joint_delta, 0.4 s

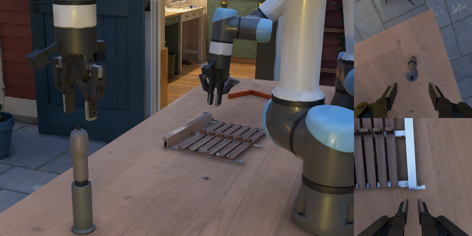R joints 13 10 124 138 84 114, 489 -157 80, 5 13 -99, 98 -20 2, 20. L joints -42 1 103 104 90 25, 511 643 256, 0 0 -100, 92 -39 0, 63. Camera 13 1418 513, 35 -89 -29, -93 -37 1

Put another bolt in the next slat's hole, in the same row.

R310467558512380327500 L501500500500501501500
